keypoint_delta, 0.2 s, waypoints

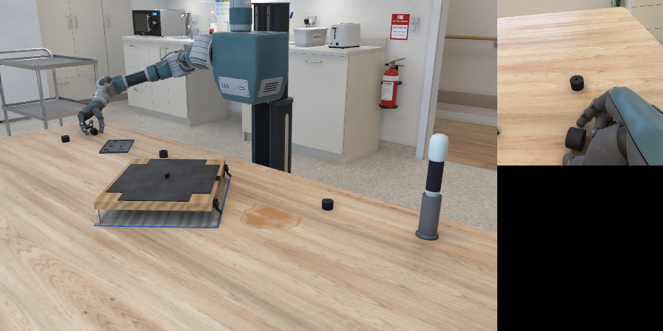R -601 456 1759, 35 75 -56, -85 0 -53, 24, tips 15 20 125, 15 73 126, 7 44 74, -10 40 65, -21 39 59. Base. Camera 472, 0 32 95, 100 1 0

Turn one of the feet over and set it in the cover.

R508489489490520525483520520t500500500i500500500m500500500r500500501l500500500 B500500500
